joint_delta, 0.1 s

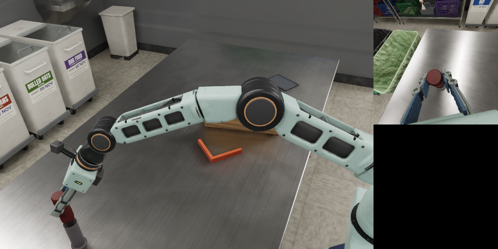R joints -13 56 13 54 -4 33 -11, 805 295 190, 53 31 -79, 50 -87 0, 36. Torso joints 306. Base. Camera 194 628 859, 40 -70 -59, -88 -46 -6

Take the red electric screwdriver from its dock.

R500495500499500505501464 B500500500
